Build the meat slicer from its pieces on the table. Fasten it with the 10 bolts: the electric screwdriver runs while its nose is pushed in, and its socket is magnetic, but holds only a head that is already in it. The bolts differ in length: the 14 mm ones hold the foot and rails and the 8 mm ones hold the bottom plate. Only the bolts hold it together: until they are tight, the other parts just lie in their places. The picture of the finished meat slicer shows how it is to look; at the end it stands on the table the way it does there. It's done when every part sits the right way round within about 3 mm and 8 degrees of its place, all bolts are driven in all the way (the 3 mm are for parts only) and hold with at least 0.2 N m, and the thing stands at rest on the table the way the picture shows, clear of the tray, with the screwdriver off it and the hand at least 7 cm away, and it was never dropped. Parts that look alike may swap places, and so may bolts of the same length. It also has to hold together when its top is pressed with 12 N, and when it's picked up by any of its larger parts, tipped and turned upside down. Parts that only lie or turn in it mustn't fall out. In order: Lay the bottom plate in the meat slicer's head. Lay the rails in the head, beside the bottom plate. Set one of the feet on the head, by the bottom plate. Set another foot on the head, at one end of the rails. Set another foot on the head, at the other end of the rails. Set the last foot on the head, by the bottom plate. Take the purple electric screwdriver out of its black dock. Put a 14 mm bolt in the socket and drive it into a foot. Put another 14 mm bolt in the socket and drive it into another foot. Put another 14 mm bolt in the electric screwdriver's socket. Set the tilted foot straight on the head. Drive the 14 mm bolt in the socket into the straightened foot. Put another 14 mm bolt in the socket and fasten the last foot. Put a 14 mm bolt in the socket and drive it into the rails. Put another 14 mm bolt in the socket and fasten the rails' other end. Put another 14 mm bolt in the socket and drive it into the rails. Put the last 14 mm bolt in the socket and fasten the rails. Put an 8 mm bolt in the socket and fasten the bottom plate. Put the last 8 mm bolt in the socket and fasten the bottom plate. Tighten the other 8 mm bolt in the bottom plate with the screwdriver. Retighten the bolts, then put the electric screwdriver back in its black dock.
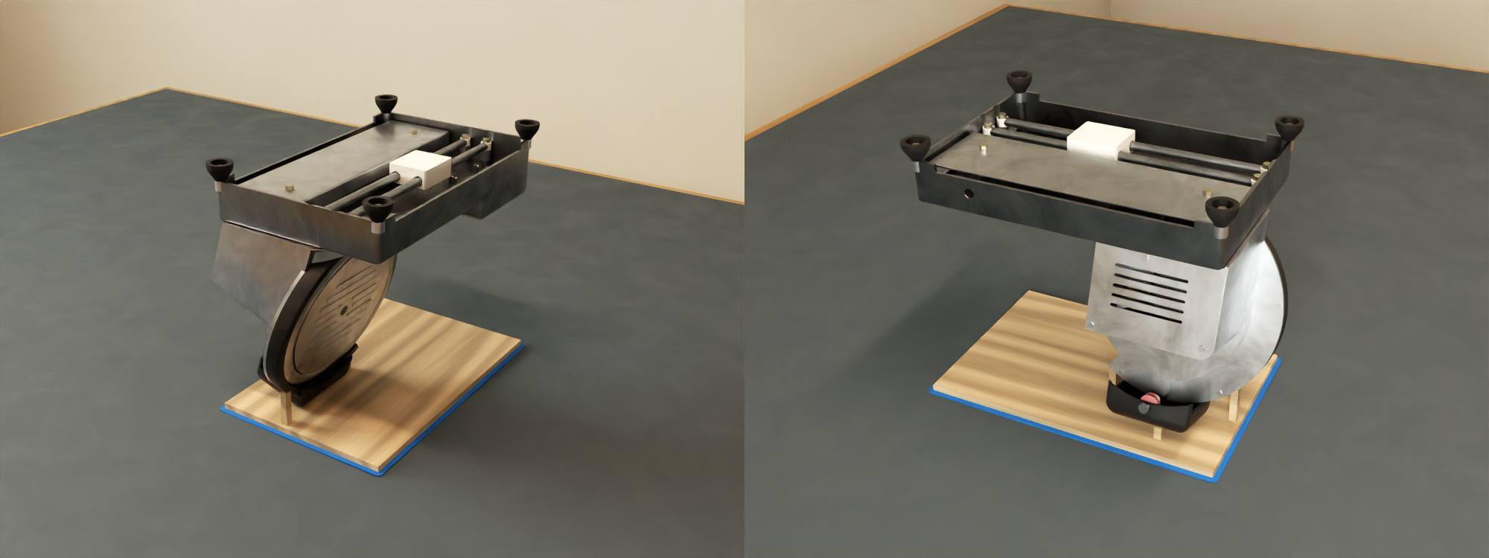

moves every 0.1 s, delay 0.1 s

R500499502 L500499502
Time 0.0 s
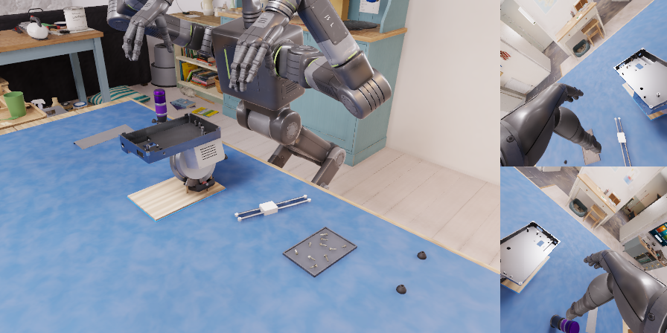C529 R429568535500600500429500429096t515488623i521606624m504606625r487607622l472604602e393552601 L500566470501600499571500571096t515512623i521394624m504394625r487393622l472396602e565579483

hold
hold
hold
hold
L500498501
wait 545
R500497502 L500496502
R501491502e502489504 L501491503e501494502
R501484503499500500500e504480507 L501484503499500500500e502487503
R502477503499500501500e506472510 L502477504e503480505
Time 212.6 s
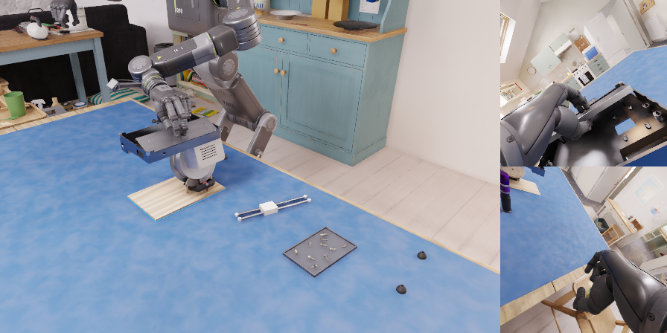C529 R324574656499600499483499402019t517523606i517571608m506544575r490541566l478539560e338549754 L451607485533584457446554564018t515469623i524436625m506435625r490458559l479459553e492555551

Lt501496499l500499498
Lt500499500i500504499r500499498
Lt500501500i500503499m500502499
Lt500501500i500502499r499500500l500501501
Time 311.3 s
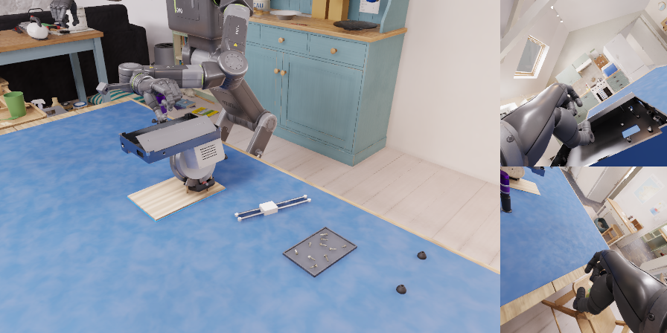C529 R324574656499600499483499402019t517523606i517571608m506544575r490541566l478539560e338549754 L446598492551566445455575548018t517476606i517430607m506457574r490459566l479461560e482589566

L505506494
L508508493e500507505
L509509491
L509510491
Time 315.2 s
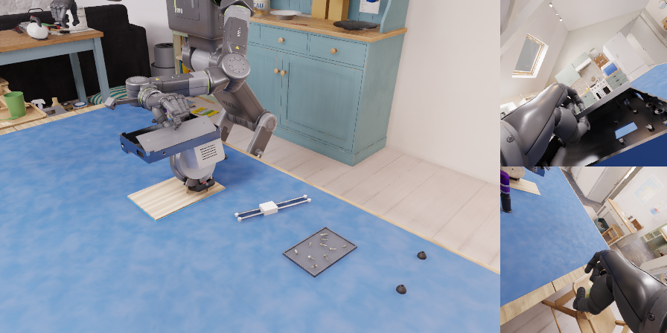C529 R324574656499600499483499402019t517523606i517571608m506544575r490541566l478539560e338549754 L452606485552565445455576548000t518458606i520446607m507456567r491460559l479461554e483592568

Lm500500497l500499498
Lm500499498
Lm500499498r499499499
Ll500499499
Lr499499499
Lr500499499l500499499
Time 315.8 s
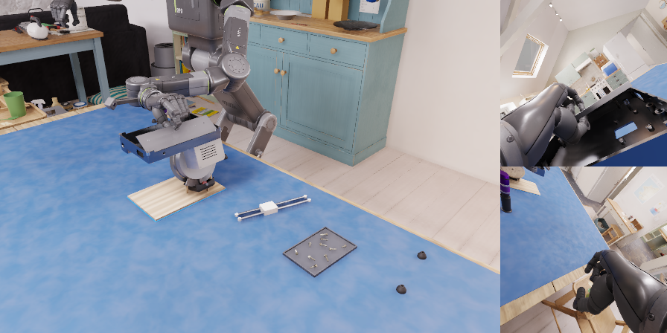C529 R324574656499600499483499402019t517523606i517571608m506544575r490541566l478539560e338549754 L452606485552565445455576548000t518458606i520446607m507455562r490458556l479459551e483592568

hold
Lt502489493
Lr500499500
hold
Lt501489493
hold
hold
hold
hold
hold
hold
hold
hold
Li502514492
hold
hold
hold
hold
hold
hold
hold
hold
hold
hold
hold
hold
Li503514491
hold
hold
hold
hold
hold
hold
hold
Lt502489494
hold
hold
Lt502489493
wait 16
Lt502489494
hold
hold
L500500501
L500499501
L500498501i503514490
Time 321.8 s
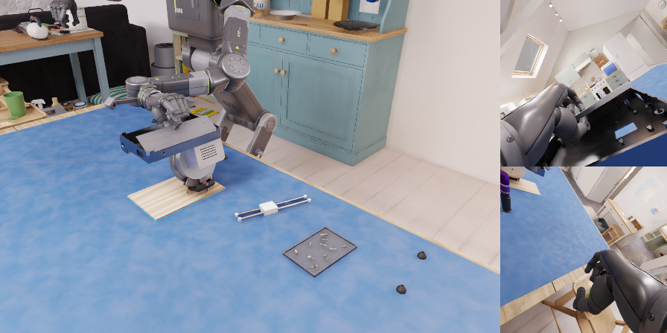C529 R324574656499600499483499402019t517523606i517571608m506544575r490541566l478539560e338549754 L452606485552565444455576548000t518459606i519446608m507455562r490457556l478458551e483592568

L500497501
L499496501
L498495502
L498495503
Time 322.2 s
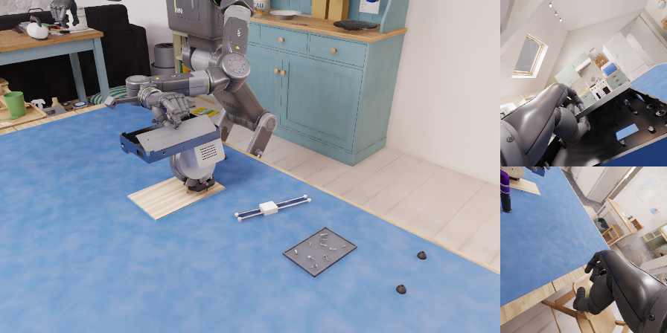C529 R324574656499600499483499402019t517523606i517571608m506544575r490541566l478539560e338549754 L452605485552565445455576548000t518459606i519446608m507455562r490457556l478458551e483592568

L498495504
L498495504
L498496503
L499496502
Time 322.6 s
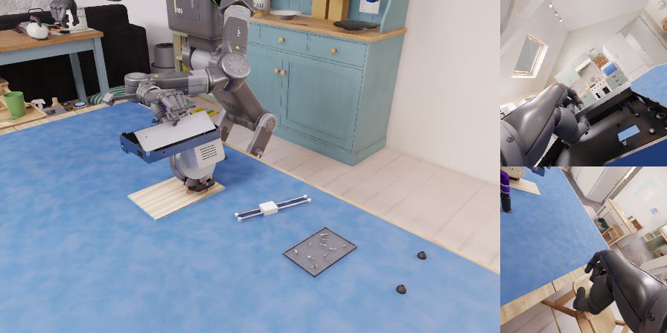C529 R324574656499600499483499402019t517523606i517571608m506544575r490541566l478539560e338549754 L451604486551566445455576548000t518459606i519447607m507455562r490457556l478458551e483592568

L499497501
hold
hold
hold
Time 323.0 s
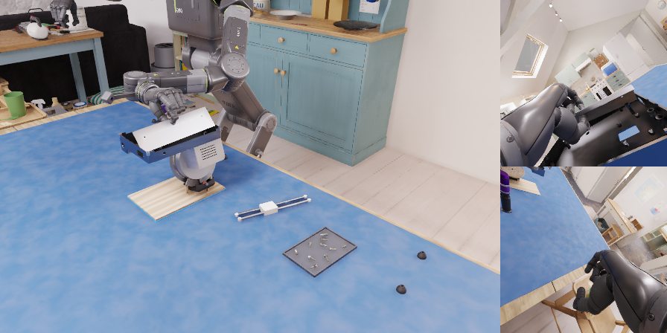C529 R324574656499600499483499402019t517523606i517571608m506544575r490541566l478539560e338549754 L450603486551566445455575548000t518459606i519447607m507455562r490457556l478458551e482592568

hold
hold
hold
hold
hold
hold
hold
hold
hold
hold
hold
hold
hold
hold
hold
hold
hold
hold
hold
hold
hold
hold
hold
hold
hold
hold
hold
hold
hold
hold
Lt502490494
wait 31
Rt500499502i500502503m500499501
Rt501493511i500510512m500501515
Rt502480517i501524517m499515536
Rt499470514i505530512m499547546
Rt499474506i505522504m501559533
